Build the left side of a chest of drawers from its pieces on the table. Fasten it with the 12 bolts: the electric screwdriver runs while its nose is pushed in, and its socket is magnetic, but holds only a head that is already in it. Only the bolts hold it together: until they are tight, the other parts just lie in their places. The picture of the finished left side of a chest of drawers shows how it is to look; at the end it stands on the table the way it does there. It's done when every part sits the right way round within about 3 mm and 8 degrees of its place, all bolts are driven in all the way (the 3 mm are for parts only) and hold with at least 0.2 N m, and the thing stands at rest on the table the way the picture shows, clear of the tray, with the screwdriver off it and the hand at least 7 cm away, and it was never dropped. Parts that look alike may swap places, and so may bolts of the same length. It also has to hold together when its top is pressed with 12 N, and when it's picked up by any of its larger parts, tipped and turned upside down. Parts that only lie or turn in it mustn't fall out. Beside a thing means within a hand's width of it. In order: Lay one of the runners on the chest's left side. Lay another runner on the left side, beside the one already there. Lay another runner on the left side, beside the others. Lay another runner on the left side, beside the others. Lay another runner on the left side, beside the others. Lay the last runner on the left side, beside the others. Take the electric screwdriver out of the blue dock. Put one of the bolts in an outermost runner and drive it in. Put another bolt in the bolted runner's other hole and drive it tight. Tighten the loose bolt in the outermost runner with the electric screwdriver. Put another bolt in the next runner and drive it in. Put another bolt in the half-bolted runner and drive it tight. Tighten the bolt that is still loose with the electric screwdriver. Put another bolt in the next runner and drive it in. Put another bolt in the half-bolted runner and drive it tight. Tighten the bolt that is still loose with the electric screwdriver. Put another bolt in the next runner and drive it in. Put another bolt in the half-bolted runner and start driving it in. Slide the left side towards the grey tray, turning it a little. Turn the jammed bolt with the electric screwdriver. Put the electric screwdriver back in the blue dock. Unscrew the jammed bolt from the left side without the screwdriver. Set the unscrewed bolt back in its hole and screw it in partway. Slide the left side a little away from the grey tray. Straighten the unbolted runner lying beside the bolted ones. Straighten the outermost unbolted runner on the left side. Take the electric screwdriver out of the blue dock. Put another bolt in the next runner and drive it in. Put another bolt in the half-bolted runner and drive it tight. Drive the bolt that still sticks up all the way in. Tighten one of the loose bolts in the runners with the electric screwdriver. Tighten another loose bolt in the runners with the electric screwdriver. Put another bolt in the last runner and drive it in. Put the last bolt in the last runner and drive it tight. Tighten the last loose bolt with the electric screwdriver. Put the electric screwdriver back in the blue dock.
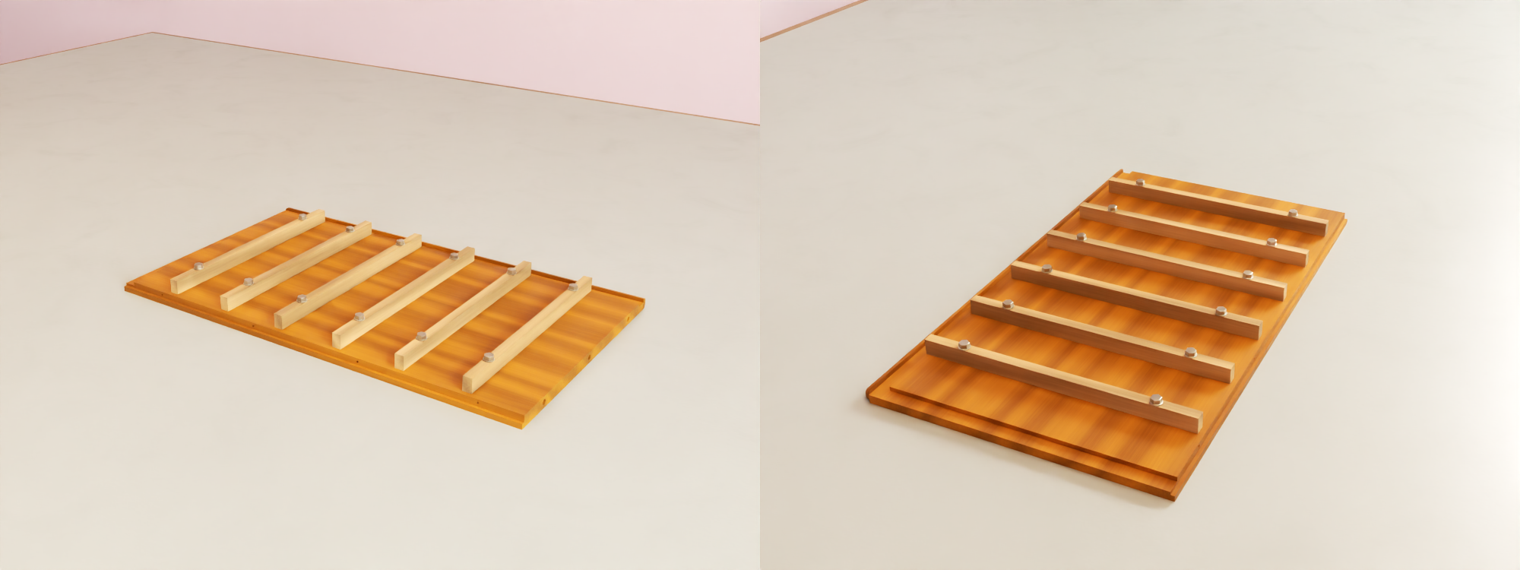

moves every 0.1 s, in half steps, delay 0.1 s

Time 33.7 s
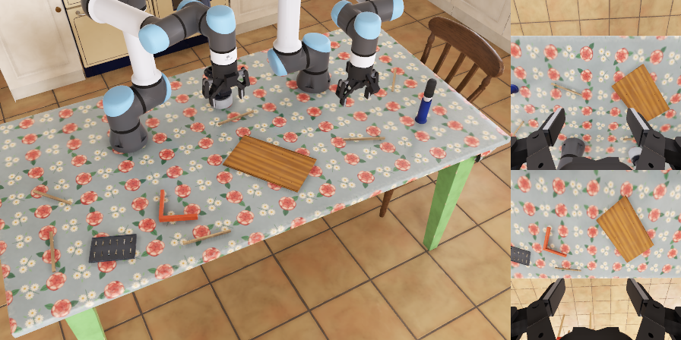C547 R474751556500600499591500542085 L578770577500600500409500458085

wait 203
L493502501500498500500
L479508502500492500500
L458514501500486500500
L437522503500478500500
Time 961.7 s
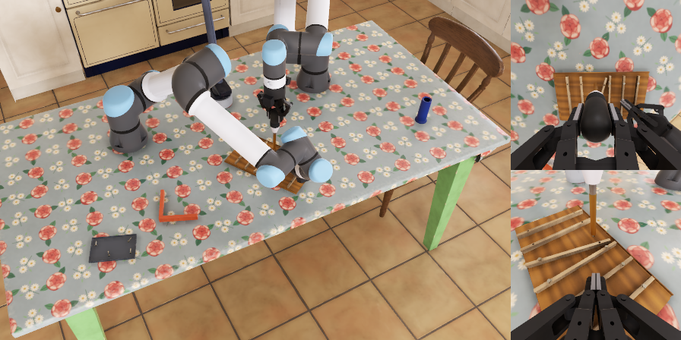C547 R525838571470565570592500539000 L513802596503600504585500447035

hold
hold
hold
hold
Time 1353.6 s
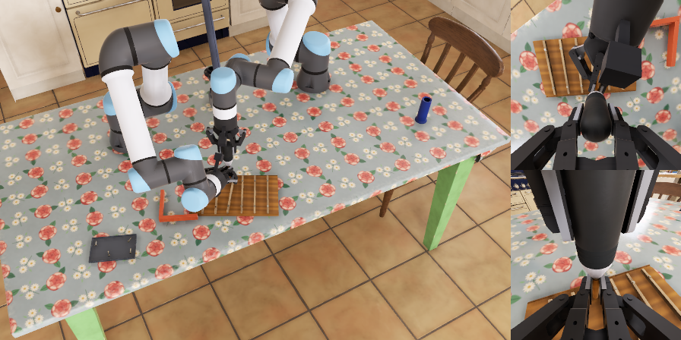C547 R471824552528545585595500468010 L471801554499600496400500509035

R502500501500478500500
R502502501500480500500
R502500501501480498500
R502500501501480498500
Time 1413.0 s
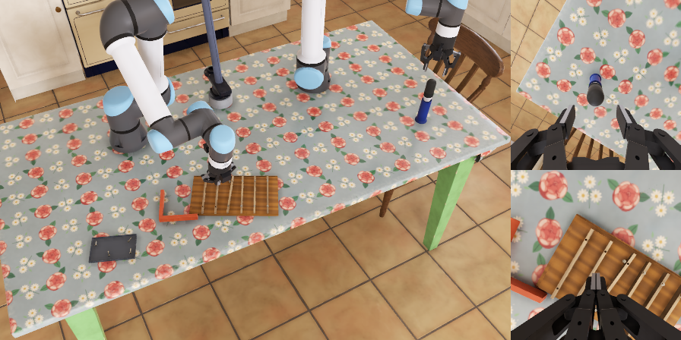C547 R462829543486596522583499555000 L664786640498600495411500546061

R512502512489434486500
R514504513488434484500
R514506513490434483500
R514510513493436482500
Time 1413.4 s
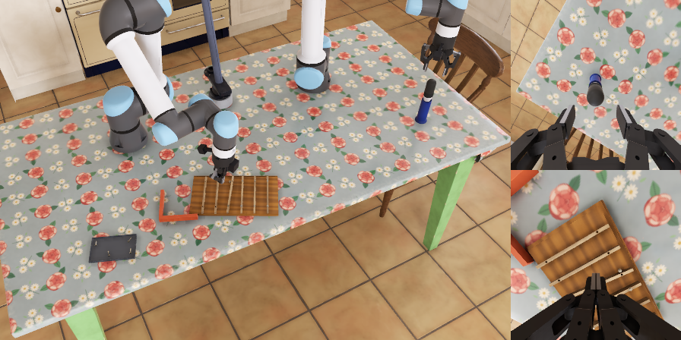C547 R465829545489599506546500589000 L664786640498600495411500546061

R514516513496444485500
R510524511499456488500
R506526507499476493500
R502522501500492496500
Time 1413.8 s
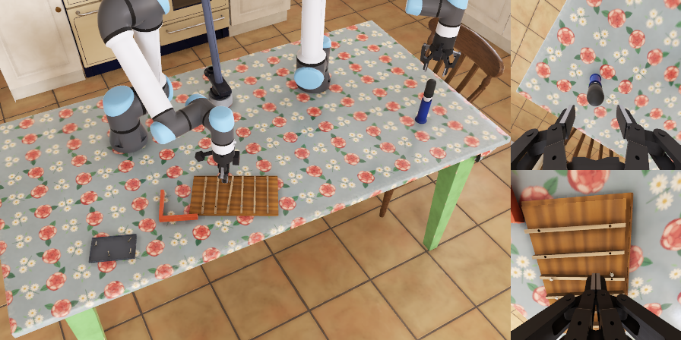C547 R468833548499600500505500600000 L664786640498600495411500546061

R500514500
hold
hold
hold
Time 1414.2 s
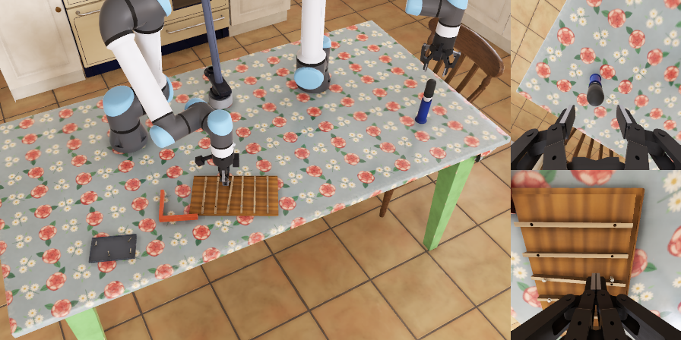C547 R468836548501600500502500600000 L664786640498600495411500546061

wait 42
R500502500
R500508500
R500512500
R500514500
R501514498
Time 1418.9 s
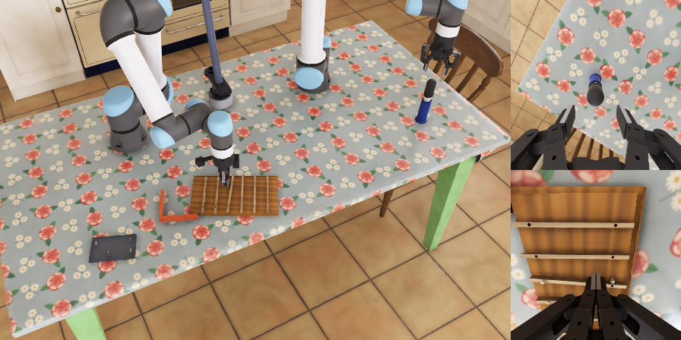C547 R468837548501600500502500600000 L664786640498600495411500546061

R501514498
R501514498
R504508500
R508502501
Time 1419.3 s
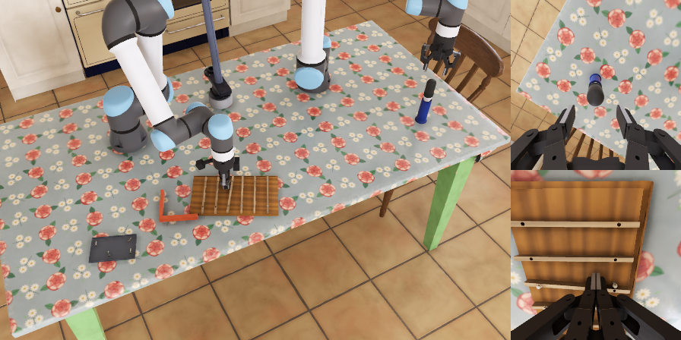C547 R468840548501600500502500600000 L664786640498600495411500546061

R508498501
R507500499
R509500500
R509500500
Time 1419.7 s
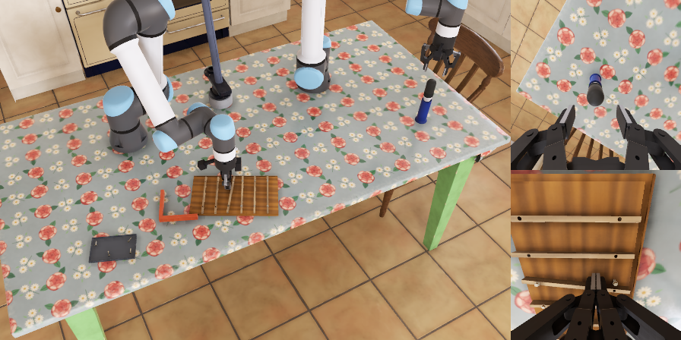C547 R470841548501600500502500600000 L664786640498600495411500546061

R509500500
R508500501
R508500501
R506498501
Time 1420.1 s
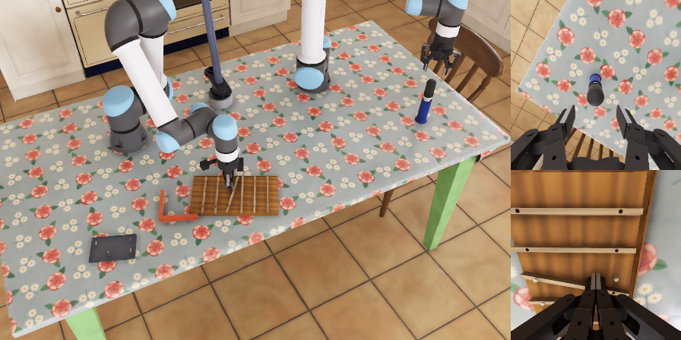C547 R472841548501600500502500600000 L664786640498600495411500546061

R503494499
R500488500
R497488501
R497488503
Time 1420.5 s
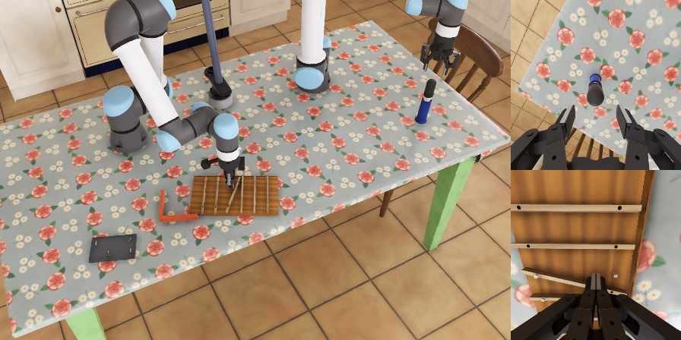C547 R473839548501600500502500600000 L664786640498600495411500546061

R497488501
R498488504500504500514
R498492510500516500500
R496498518500530500500
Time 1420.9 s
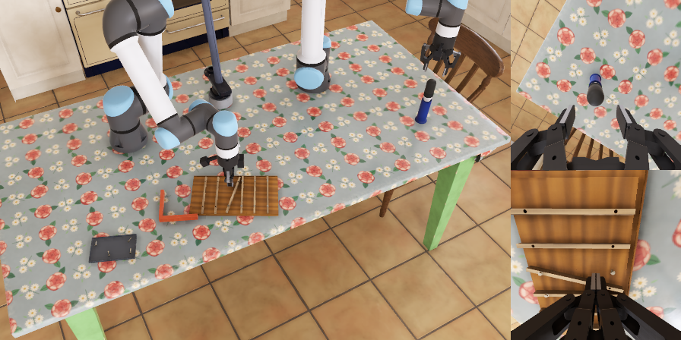C547 R472837548501600500503500600001 L664786640498600495411500546061

R497502523500542500500
R498502525500546500500
R499500522500540500500
R499500517500526500500
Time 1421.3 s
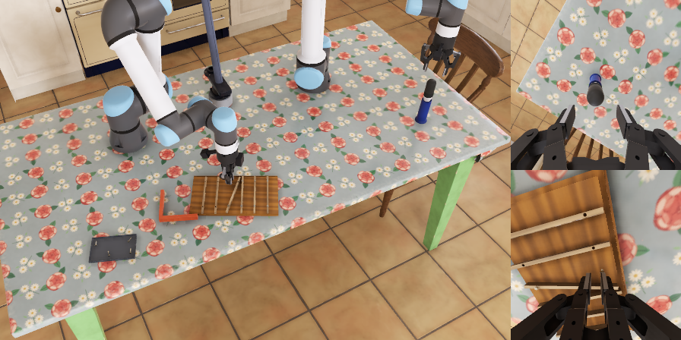C547 R471837553501600499531500595014 L664786640498600495411500546061

R499500508500512500500
hold
R500500500
R500500500502500501500
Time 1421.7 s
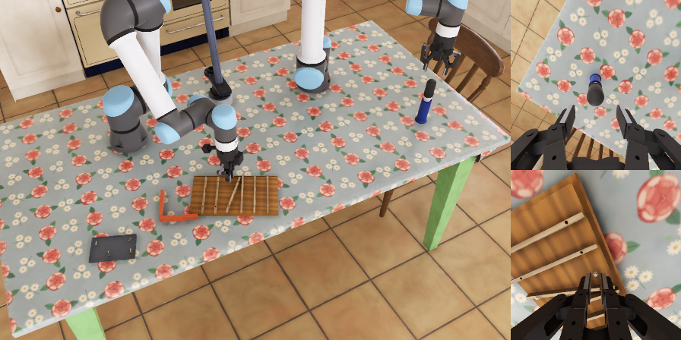C547 R471837555501600499543501590014 L664786640498600495411500546061

hold
hold
hold
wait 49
R500500500500502500486
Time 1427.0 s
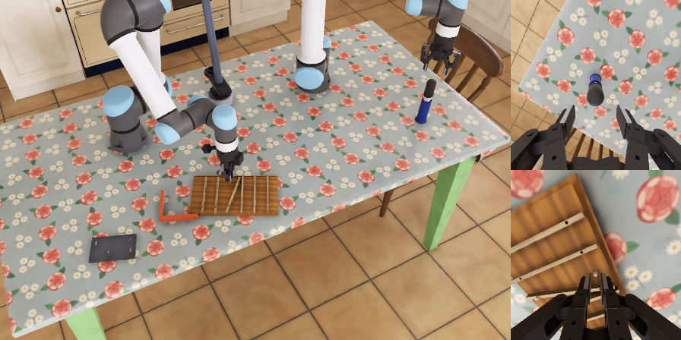C547 R471837555501600500543500590014 L664786640498600495411500546061

R500502500500512500500
R500504500500524500500
R500506500500532500500
R501506498500530500500
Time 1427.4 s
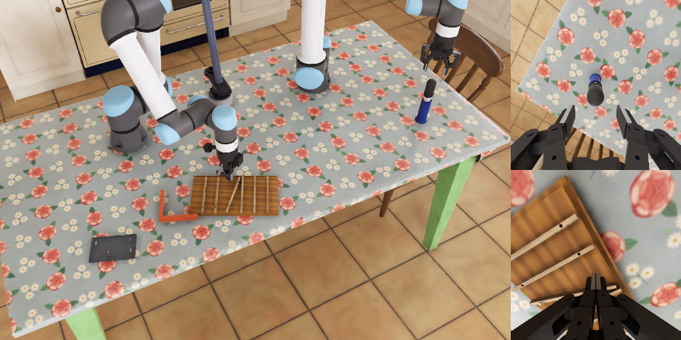C547 R471837555501600500554500584000 L664786640498600495411500546061

R501502498500518500500
hold
R500500500498502499500
hold
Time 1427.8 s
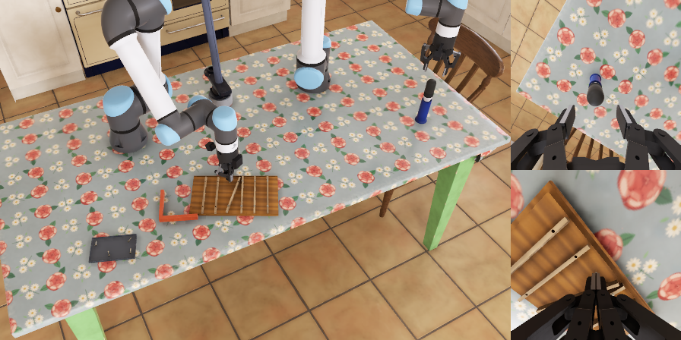C547 R471838555501600500563500578000 L664786640498600495411500546061

R500500500500500500500
hold
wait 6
R500502500
hold
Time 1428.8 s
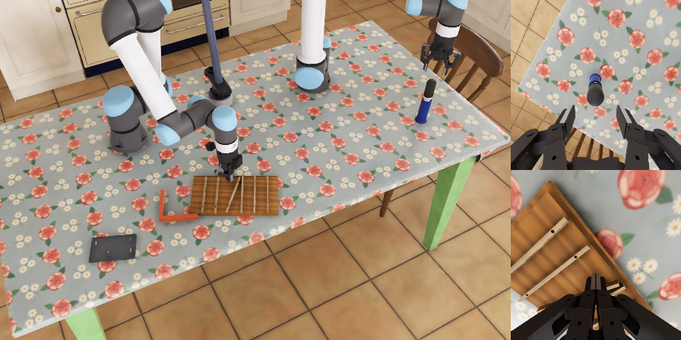C547 R471838555501600499563500577000 L664786640498600495411500546061

R500504500
hold
R500502500
R500502500
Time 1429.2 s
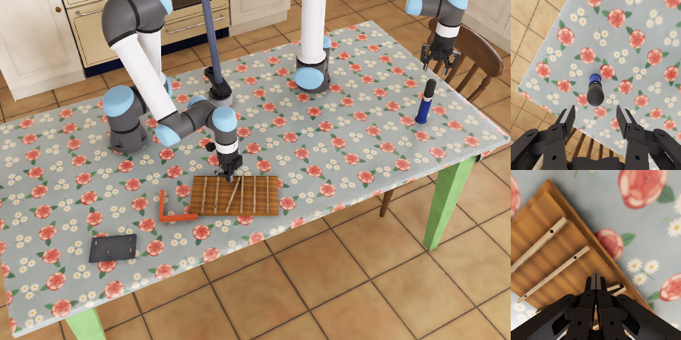C547 R471838555501600499563500577000 L664786640498600495411500546061

R500504500
hold
R500502500
hold
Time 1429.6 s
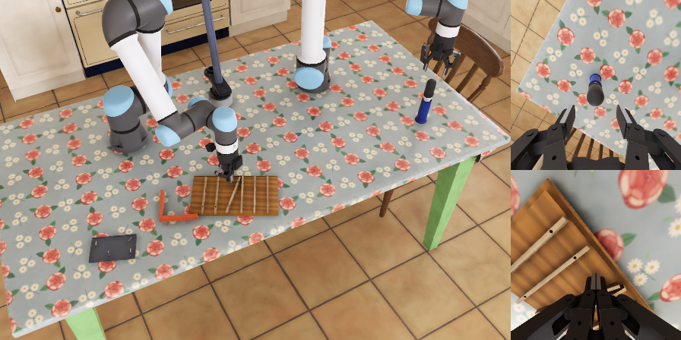C547 R471839555501600499563500577000 L664786640498600495411500546061

hold
hold
hold
hold
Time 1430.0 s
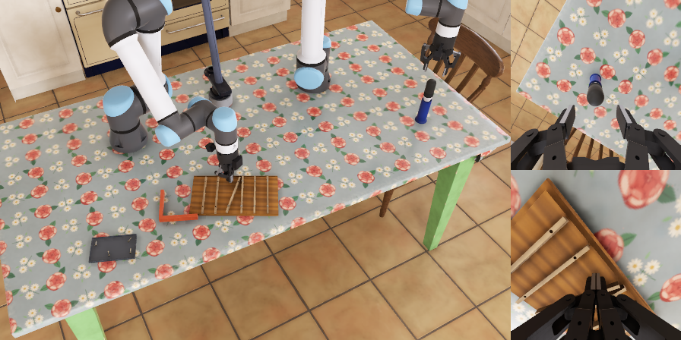C547 R471839555501600499563500577000 L664786640498600495411500546061

hold
hold
hold
hold
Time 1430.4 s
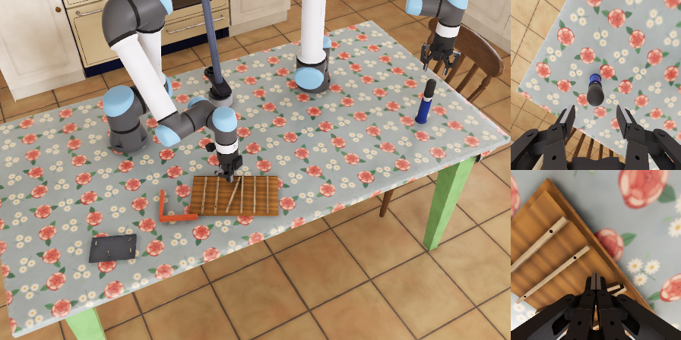C547 R471839555501600499563500577000 L664786640498600495411500546061

hold
hold
hold
hold
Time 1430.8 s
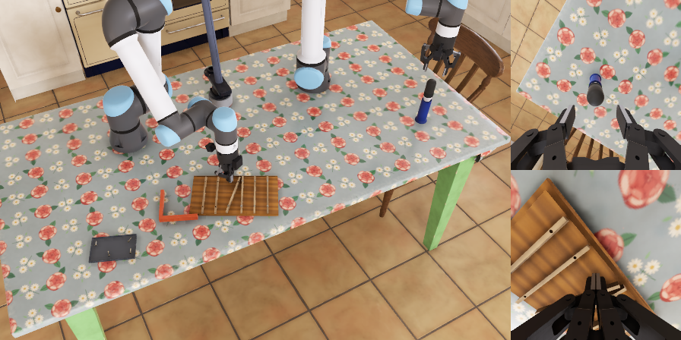C547 R471839555501600499563500577000 L664786640498600495411500546061

hold
hold
hold
hold
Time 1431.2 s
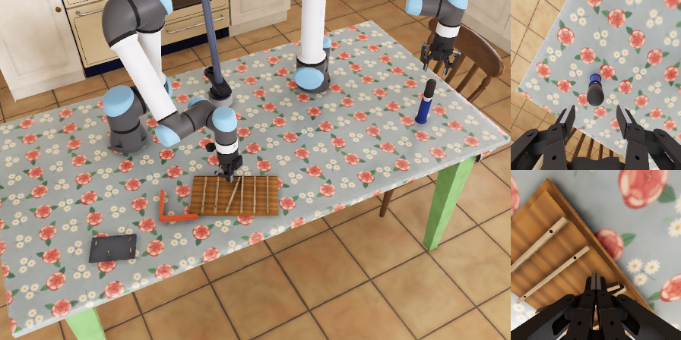C547 R471839555501600499563500577000 L664786640498600495411500546061

hold
hold
hold
hold
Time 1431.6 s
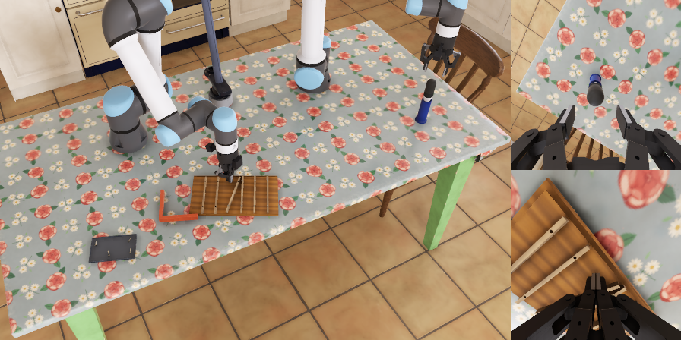C547 R471839555501600499563500577000 L664786640498600495411500546061

hold
hold
R500500500
R500498500500500500514
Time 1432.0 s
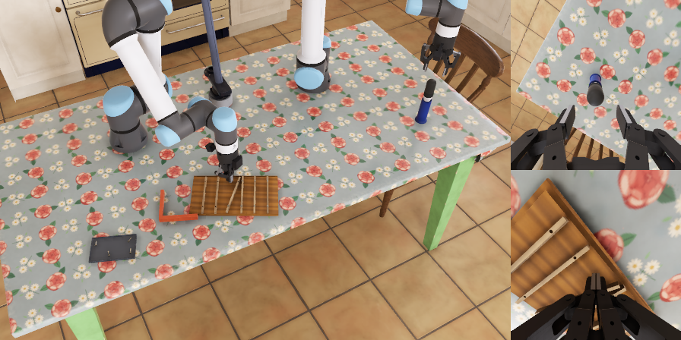C547 R471839555501600499563500577000 L664786640498600495411500546061

R500498500500500500505
hold
hold
hold
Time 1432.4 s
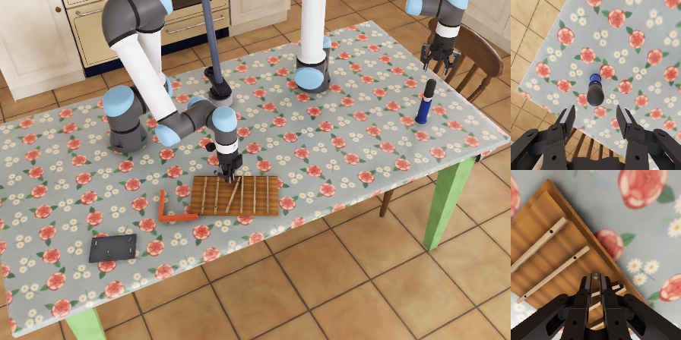C547 R471839555501600499563500577011 L664786640498600495411500546061

hold
hold
R500504500
R500508500
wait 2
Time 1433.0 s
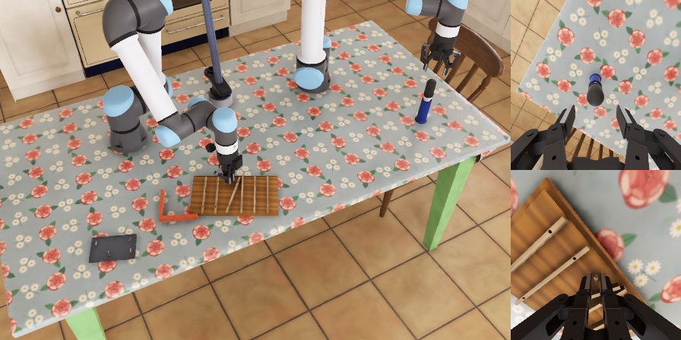C547 R471840555501600499563500577011 L664786640498600495411500546061

R500500500500500500496
hold
hold
hold
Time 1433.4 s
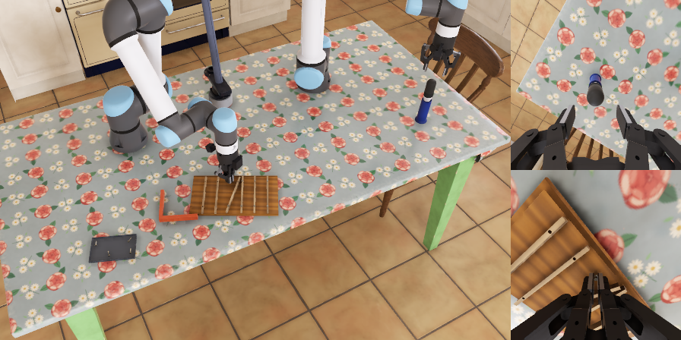C547 R471840555501600499563500577005 L664786640498600495411500546061

hold
hold
hold
hold
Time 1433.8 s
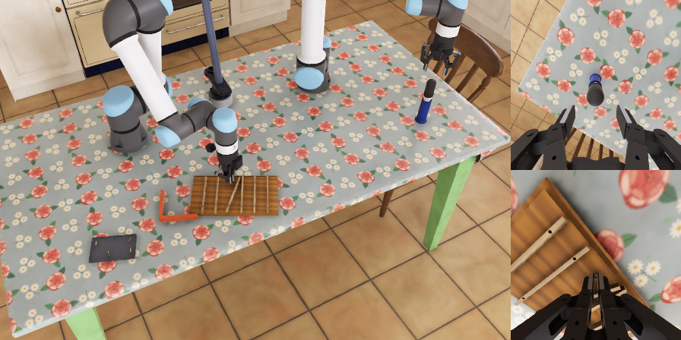C547 R471840555501600499563500577005 L664786640498600495411500546061

hold
hold
hold
hold
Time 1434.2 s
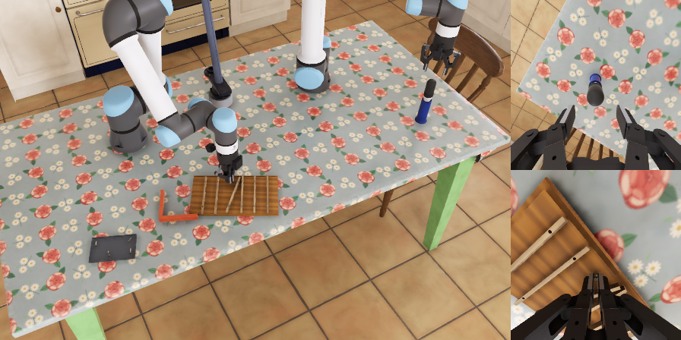C547 R471840555501600499563500577005 L664786640498600495411500546061

hold
hold
hold
hold
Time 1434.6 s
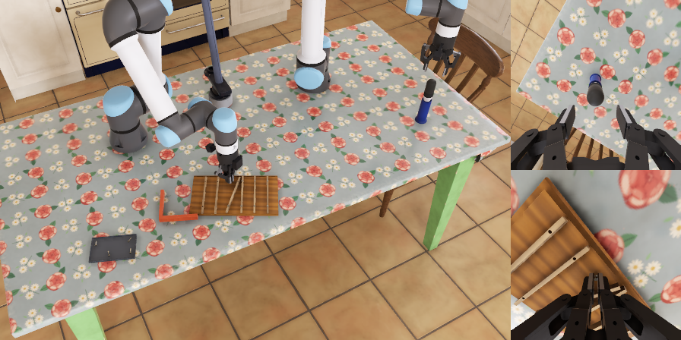C547 R471840555501600499563500577005 L664786640498600495411500546061

hold
hold
hold
hold
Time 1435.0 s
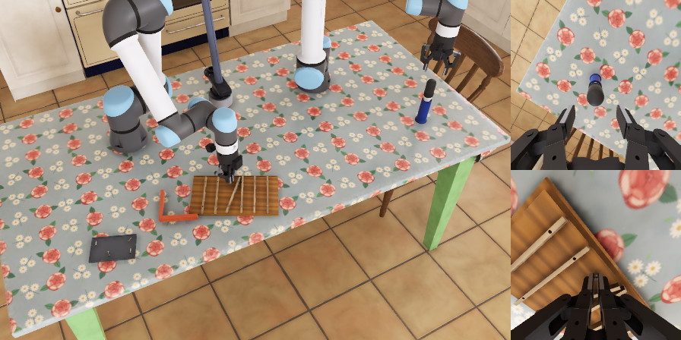C547 R471840555501600499563500577005 L664786640498600495411500546061

hold
hold
hold
hold
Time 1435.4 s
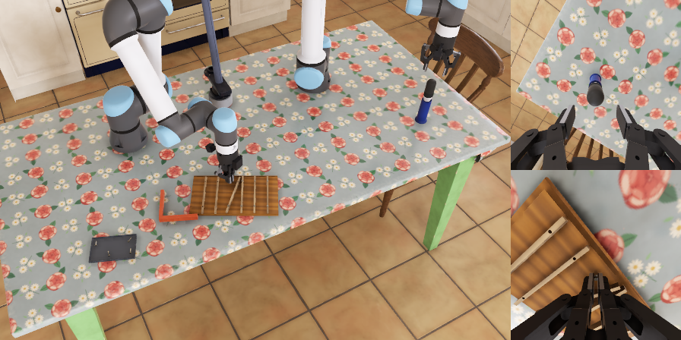C547 R471840555501600499563500577005 L664786640498600495411500546061

hold
hold
hold
hold
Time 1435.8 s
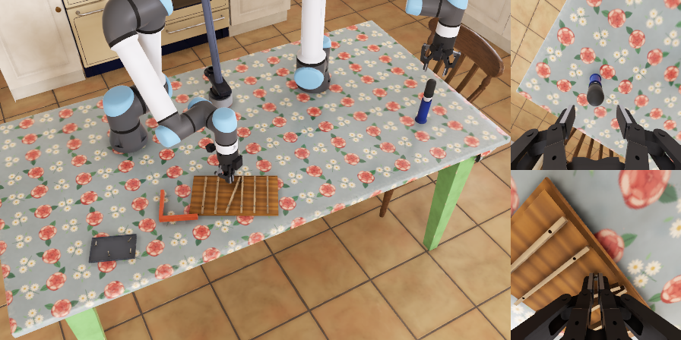C547 R471840555501600499563500577005 L664786640498600495411500546061

hold
hold
hold
hold
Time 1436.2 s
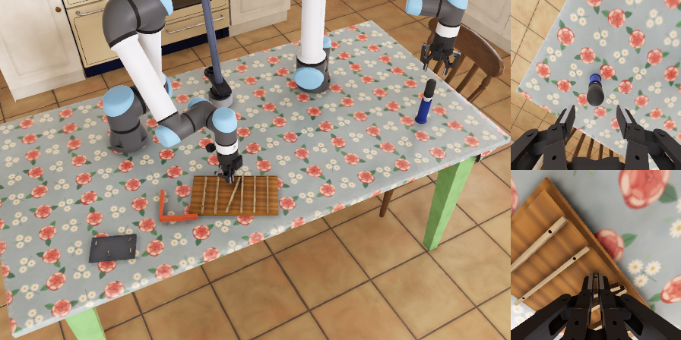C547 R471839555501600499563500577005 L664786640498600495411500546061

hold
hold
hold
hold
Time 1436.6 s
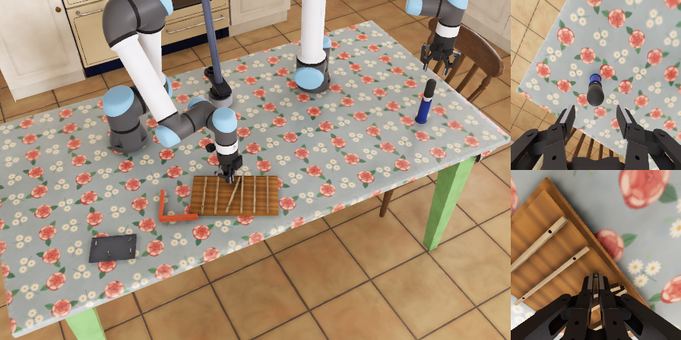C547 R471839555501600499563500577005 L664786640498600495411500546061

hold
hold
hold
hold
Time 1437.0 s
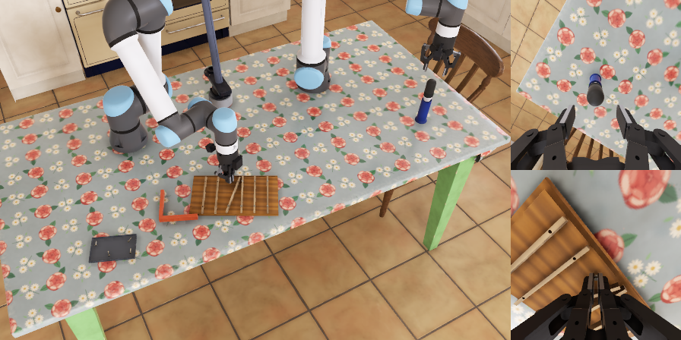C547 R471839555501600499563500577005 L664786640498600495411500546061

hold
hold
hold
hold
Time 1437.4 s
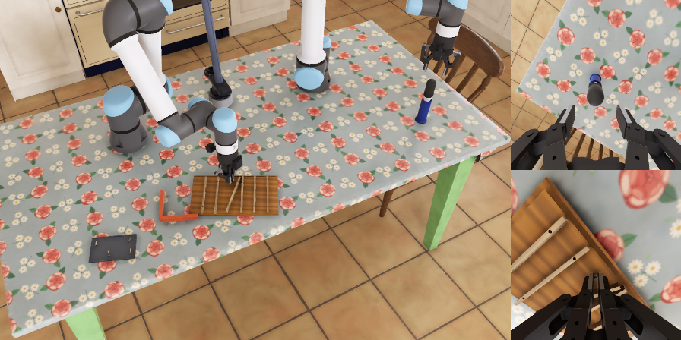C547 R471839555501600499563500577005 L664786640498600495411500546061

hold
hold
hold
hold
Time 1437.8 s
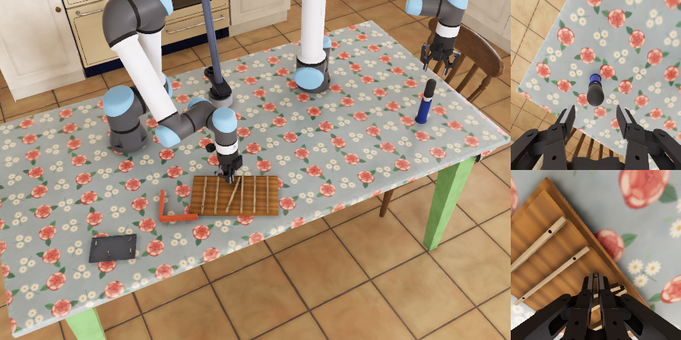C547 R471839555501600499563500577005 L664786640498600495411500546061

hold
hold
hold
hold
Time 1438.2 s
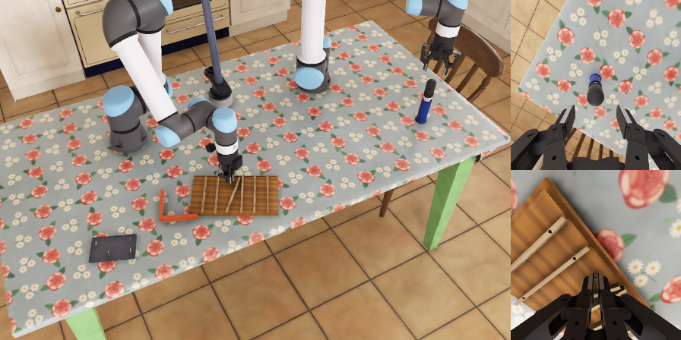C547 R471839555501600499563500577005 L664786640498600495411500546061

hold
hold
hold
hold
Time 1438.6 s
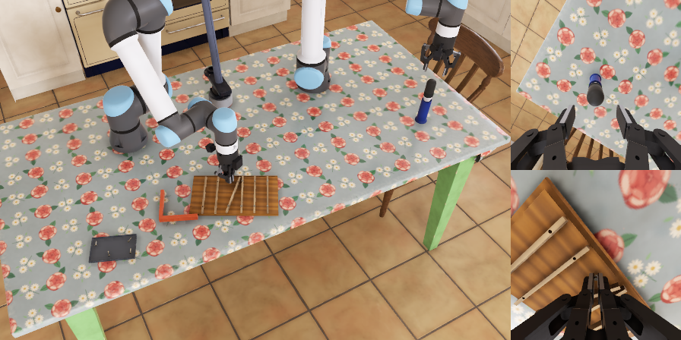C547 R471839555501600499563500577005 L664786640498600495411500546061

hold
hold
hold
hold
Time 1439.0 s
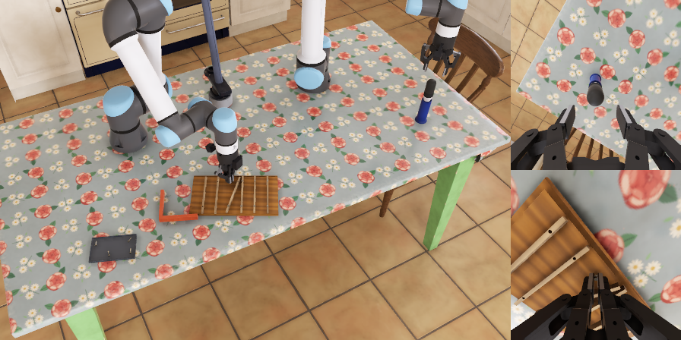C547 R471839555501600499563500577005 L664786640498600495411500546061

hold
hold
hold
hold
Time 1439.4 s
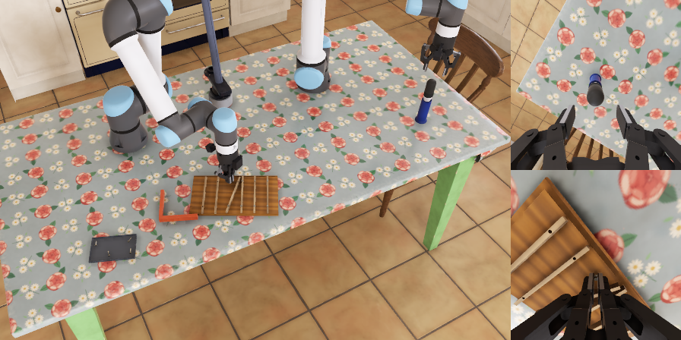C547 R471839555501600499563500577005 L664786640498600495411500546061

hold
hold
hold
hold
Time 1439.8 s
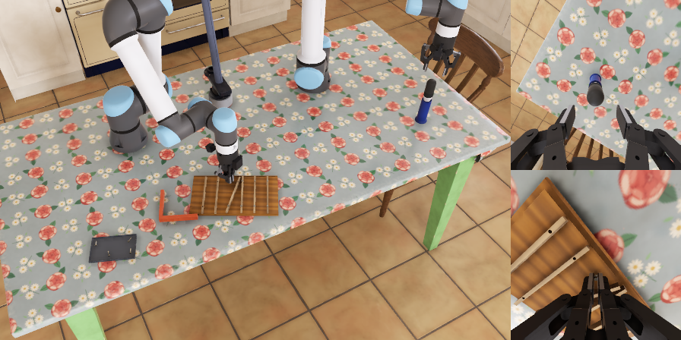C547 R471839555501600499563500577005 L664786640498600495411500546061

hold
hold
hold
hold
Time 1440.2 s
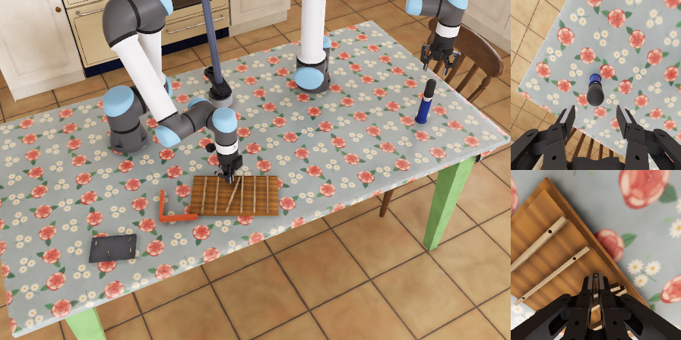C547 R471839555501600499563500577005 L664786640498600495411500546061

hold
hold
hold
hold
